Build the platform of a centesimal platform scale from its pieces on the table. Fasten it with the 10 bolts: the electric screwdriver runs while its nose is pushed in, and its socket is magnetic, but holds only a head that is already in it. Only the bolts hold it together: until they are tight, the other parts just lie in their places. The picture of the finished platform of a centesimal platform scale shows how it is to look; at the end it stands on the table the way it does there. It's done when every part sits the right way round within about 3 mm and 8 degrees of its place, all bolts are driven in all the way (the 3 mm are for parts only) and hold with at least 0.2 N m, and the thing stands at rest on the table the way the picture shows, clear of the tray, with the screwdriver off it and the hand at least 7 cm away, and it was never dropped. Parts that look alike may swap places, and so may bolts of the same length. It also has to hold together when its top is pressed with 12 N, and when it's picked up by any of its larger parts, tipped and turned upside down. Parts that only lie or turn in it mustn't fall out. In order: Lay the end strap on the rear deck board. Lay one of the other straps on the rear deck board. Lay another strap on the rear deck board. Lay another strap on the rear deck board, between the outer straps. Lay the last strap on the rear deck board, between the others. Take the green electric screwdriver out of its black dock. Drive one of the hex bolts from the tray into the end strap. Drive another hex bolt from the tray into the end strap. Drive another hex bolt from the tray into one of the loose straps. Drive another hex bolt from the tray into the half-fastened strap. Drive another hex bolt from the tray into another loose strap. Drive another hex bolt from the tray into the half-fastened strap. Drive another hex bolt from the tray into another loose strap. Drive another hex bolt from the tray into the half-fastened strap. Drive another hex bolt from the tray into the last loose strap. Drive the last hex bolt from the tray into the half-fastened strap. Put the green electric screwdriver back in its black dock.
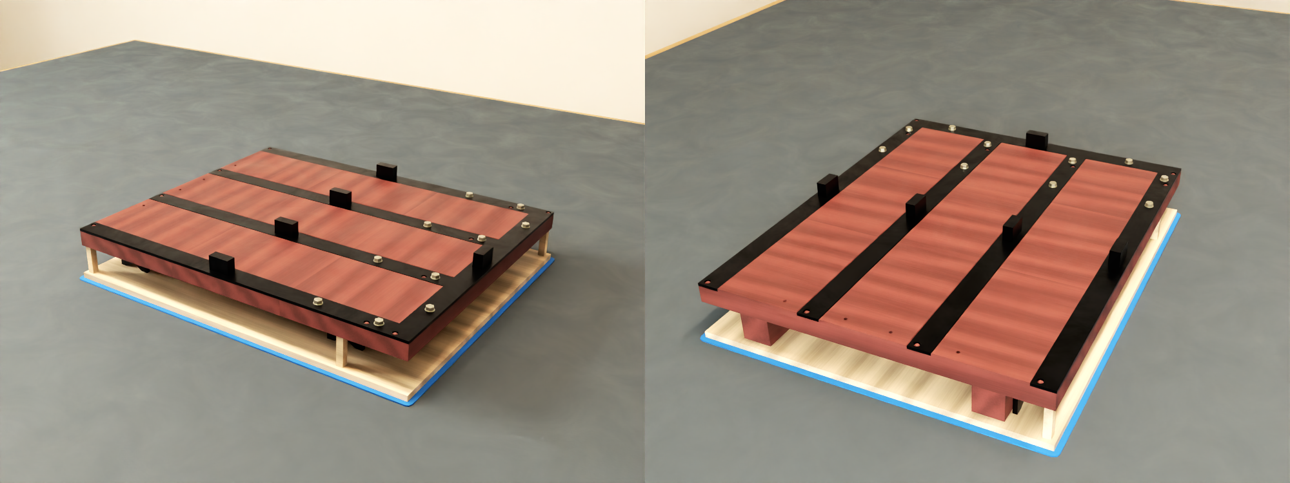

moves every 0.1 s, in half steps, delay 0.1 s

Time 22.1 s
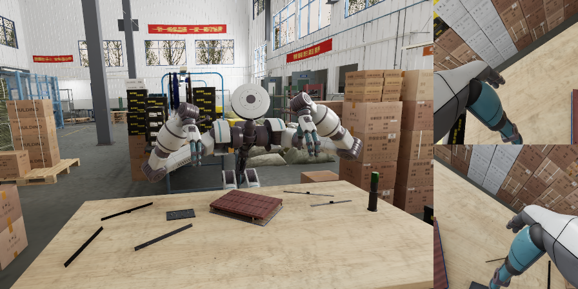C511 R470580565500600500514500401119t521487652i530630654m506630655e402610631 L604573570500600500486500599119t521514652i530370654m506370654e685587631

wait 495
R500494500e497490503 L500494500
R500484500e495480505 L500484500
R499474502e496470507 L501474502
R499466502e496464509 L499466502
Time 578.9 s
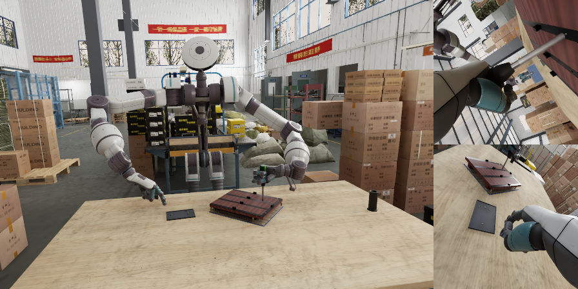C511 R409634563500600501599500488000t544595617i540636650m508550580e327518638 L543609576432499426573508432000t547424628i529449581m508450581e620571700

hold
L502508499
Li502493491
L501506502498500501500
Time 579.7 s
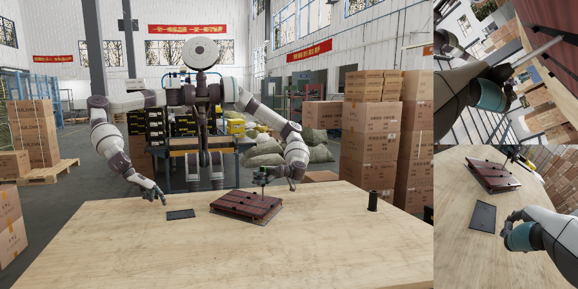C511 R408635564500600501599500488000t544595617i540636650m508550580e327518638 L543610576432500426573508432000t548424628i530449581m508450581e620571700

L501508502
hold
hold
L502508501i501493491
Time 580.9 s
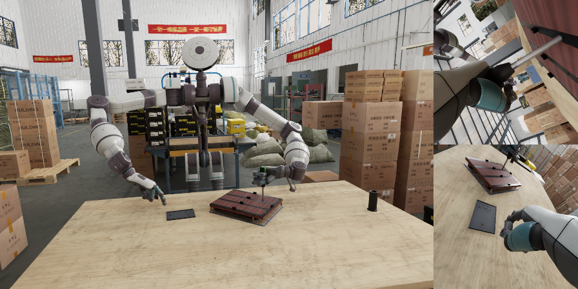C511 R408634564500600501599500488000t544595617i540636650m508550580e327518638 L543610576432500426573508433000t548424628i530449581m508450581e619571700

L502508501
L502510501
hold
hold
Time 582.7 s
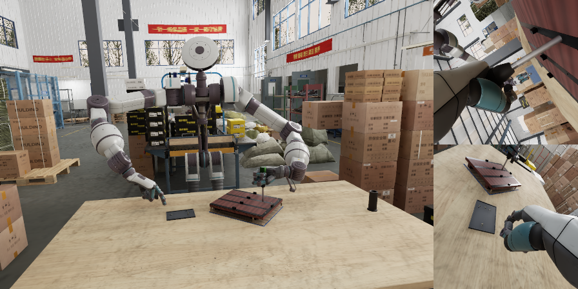C511 R408634563500600500599500488000t544595617i540636650m508550580e327518638 L543611576432500426573508433000t548424628i530450581m508450580e619571700

hold
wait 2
Lm500493494
Li501493492
hold
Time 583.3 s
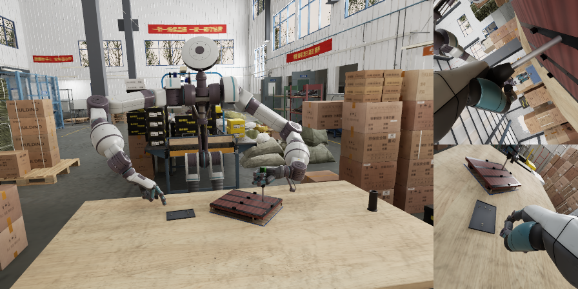C511 R408634563500600501599500488000t544595617i540636650m508550580e327518638 L543611576432500426573508433000t548424628i530450581m508450581e619571700

hold
hold
hold
hold
hold
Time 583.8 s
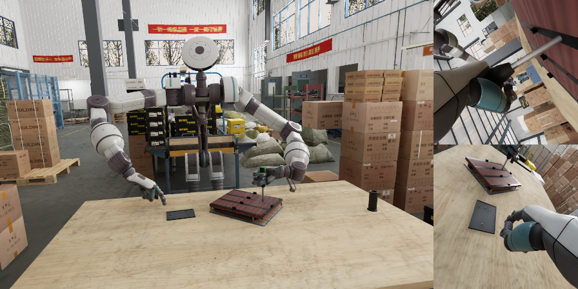C511 R408634563500600500599500488000t544595617i540636650m508550580e327518638 L543611576432500426573508433000t547423628i530449582m508450581e619571700

Li501493491
hold
hold
hold
hold
hold
Lm500494493
hold
hold
hold
Li502493491
hold
hold
Lm501493493
hold
Li501493491
hold
hold
hold
hold
hold
Lm500493493
hold
hold
hold
hold
hold
Lm500493493
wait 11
Li501493490
hold
hold
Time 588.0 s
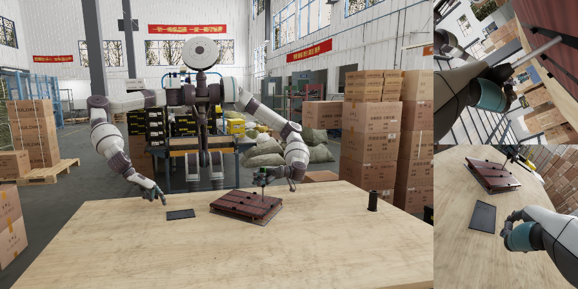C511 R408634563500600500599500488000t544595617i540636650m508550580e327518638 L543611576432500426573508433000t548424628i530449581m508450581e619571700

hold
L501498502
R500500500 L496478501498504501500
L484460502499512498500
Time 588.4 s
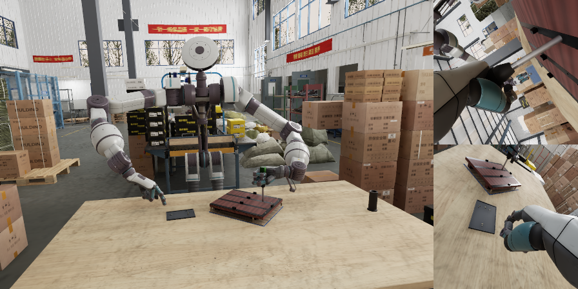C511 R408634563500600501599500488000t544595617i540636650m508550580e327518638 L543610576432500426573508432000t548424628i530450581m508450581e620571700

R498498501 L460452504502526493500
R498500501 L432460509505540486500
R502504501500498500500 L404474513505548480500
R506506500500494500500 L387488517505550478500
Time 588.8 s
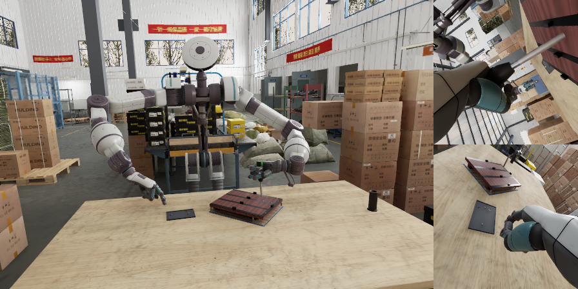C511 R409634563500600500599500488000t544595617i540636650m508550580e327517638 L535602578421504439561505421000t548424628i530450581m508450581e620567693

R510504499500492500500 L380496523503548479500
R515504500500492500500 L380504529503548479500
R519502501500490500500 L379506534501546479500
R519502501500488500500 L379508536496546478500
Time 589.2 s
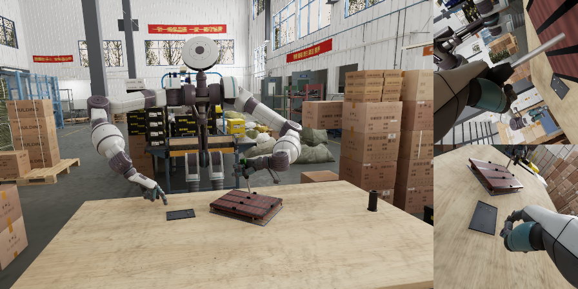C511 R411634563500600500600500492000t544595617i540636650m508550580e329518637 L510601584406516469531499405000t548424628i530450581m508450581e611567674

R521506501500486500500 L382512539494548479500e433492408
R522506498500486500500 L384514541492548477500i501493491
R524508498500486500500 L386520546492548477500
R524508498500484500500 L389524552488548478500
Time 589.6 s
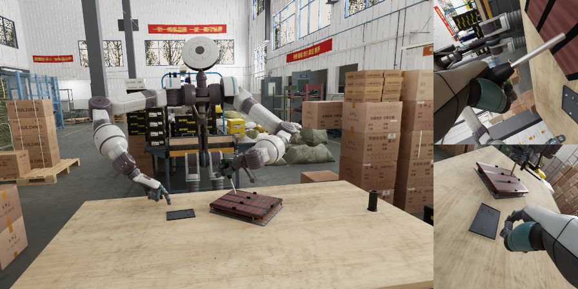C511 R415635563500600500600500502000t544595617i540636650m508550580e332520633 L485604593404529500497493400000t548424628i530450581m508450580e597566656

R529512499501484502500 L395532556486550477500
R531514500501482502500 L401540557482552478500
R533518500500482500500 L405546556480554480500
R535524499500480500500 L413550554477554481500
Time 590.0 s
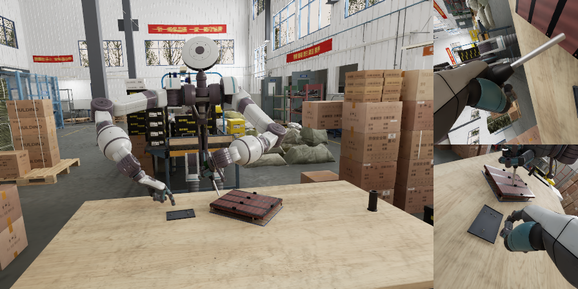C511 R421637563500600500599500514000t544595617i540636650m508550580e337522628 L463612606415543530461485409000t548424628i530450581m508450580e577566641

R535524499500480500500 L424552551475554482500e399482446
R533524500500482500500 L440556547473552484500e409458443
R531528500500482500500 L455564543470552487500
R532528502500484500500 L474570536469552492500m499493493e432476470
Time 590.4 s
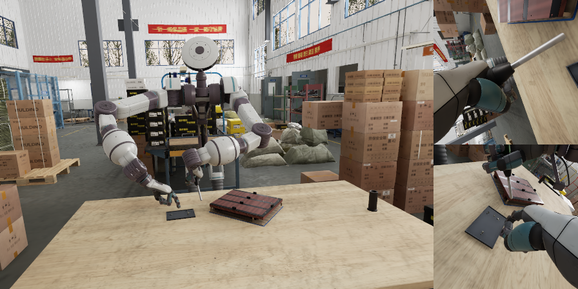C511 R428642562500600500596500528000t544595617i540636650m508550580e344526623 L448624618436558551427478435000t548424628i530450581m508450580e555562629

R527526501500486500500 L494578533471548493500i500493491
R521518501500490500500 L510572524474540496500
R513510501498494501500 L517558516481528499500m500493493
R506504500 L514540507489516499500
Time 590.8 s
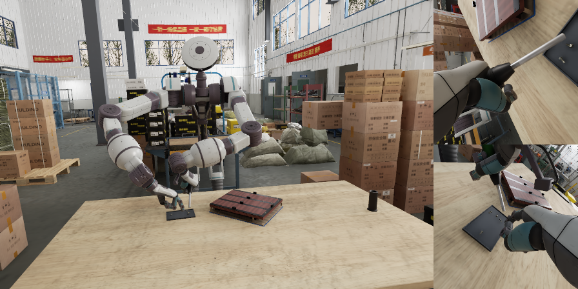C511 R434647563500600500592500538000t544595617i540636650m508550580e351531619 L447640625458570557410471469000t547424628i529450581m507450580e544560625

R502500499500498500500 L507528504
L502518501i501493491
hold
L500500500496498499500
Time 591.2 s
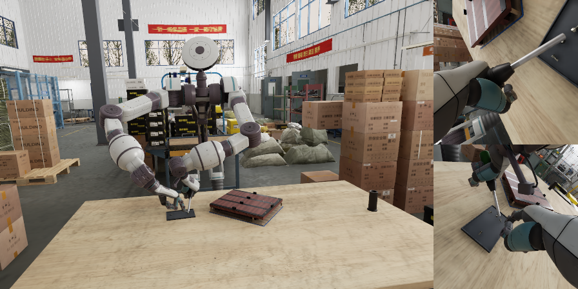C511 R435648563500600500592500540000t544595617i540636650m508550580e352531618 L449647626462573557408470477000t547424628i529450581m507450580e543562625

Lm501493493
L500500500496500499500i502493492
hold
hold
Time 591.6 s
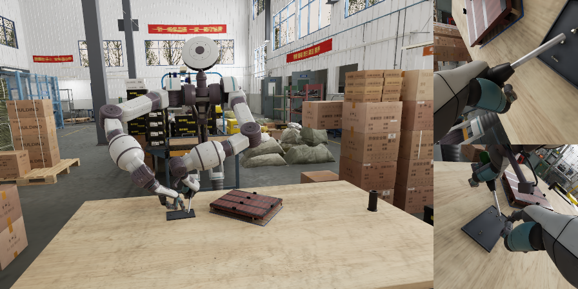C511 R435648562500600500592500540000t544595617i540636650m508550580e352531618 L449648626461574556408469477000t547424628i530450581m508450580e544562625

hold
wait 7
Li500493491m499494493
hold
hold
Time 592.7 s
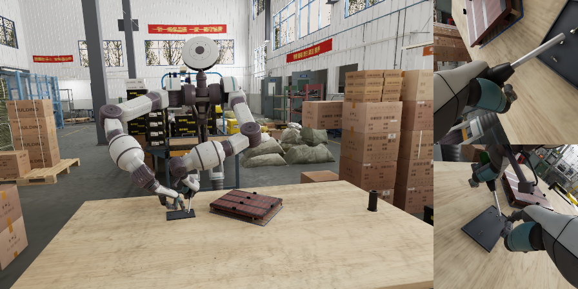C511 R435648562500600500592500540000t544595617i540636650m508550580e352531618 L449648625462574556408469477000t548424628i530449581m507450580e544562625

hold
hold
hold
Li501493491
Lm501494493
hold
Li502493491
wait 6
Li501493491
hold
hold
Lm499494493
hold
Li500493491
hold
hold
hold
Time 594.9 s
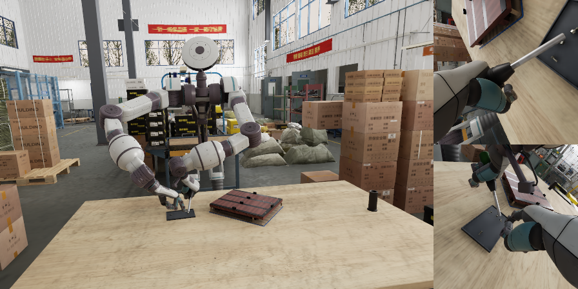C511 R434648562500600500592500540000t544595617i540636650m508550580e352531618 L449648625462574556408469477000t547423628i529449581m507450580e544562625

hold
Lm501494493
Li501493491
hold
hold
hold
hold
Li502493491
hold
hold
hold
hold
hold
Li501493491m499494493
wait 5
Li500493491
hold
Lm500494494
hold
hold
Li501493491m501494493
L498494501499496504500
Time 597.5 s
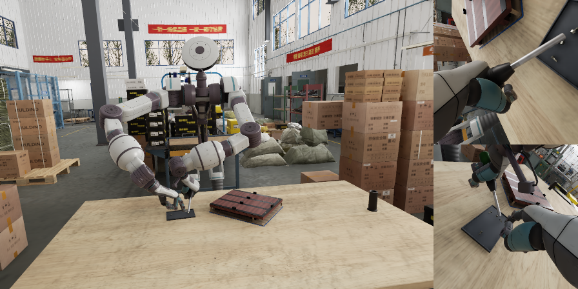C511 R434648562500600500592500540000t544595617i540636650m508550580e352531618 L449648625462574556408469477000t547423628i529449581m507450581e544562625

L496488499499492511500
R499498502501506502500 L491484496497486519500
R496498509501512502500 L484484494495480528500
R490498517500520500500 L482486494495476536500
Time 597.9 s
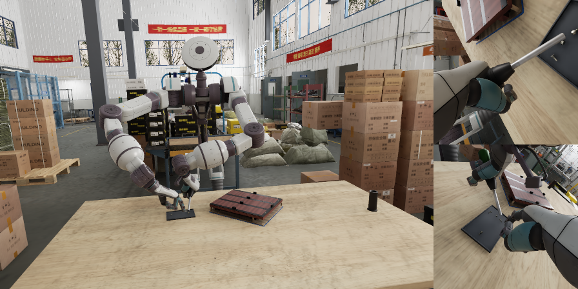C511 R434648563499600500593500537000t544595617i540636650m508550580e352531618 L446645625450570552413460471000t547423628i529449581m508450581e548562627

R488500524500526500500 L480488495494472541500i502493491
R487498522500528500500 L482490494496472540500
R490498519499524498500 L486494493496478534500
R491502515499516498500 L492500494496484526500
